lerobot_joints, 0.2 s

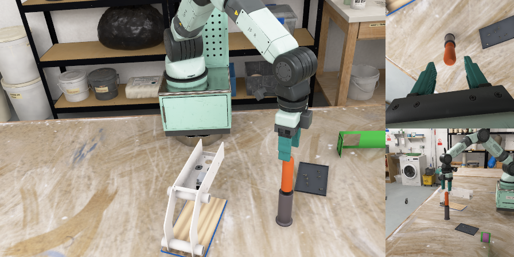R joints -21 42 16 82 -13 57 -21, 480 257 1018, 0 1 -100, -87 48 1, 56. Camera 1247 88 1579, -84 -8 -54, -4 100 -8
{"j1.pos": -20.6, "j2.pos": 42.3, "j3.pos": 16.2, "j4.pos": 82.5, "j5.pos": -12.5, "j6.pos": 57.0, "j7.pos": -21.3, "grip.pos": 59}

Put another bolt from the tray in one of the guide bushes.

{"j1.pos": -20.8, "j2.pos": 42.5, "j3.pos": 16.2, "j4.pos": 82.1, "j5.pos": -13.0, "j6.pos": 57.6, "j7.pos": -22.1, "grip.pos": 59}
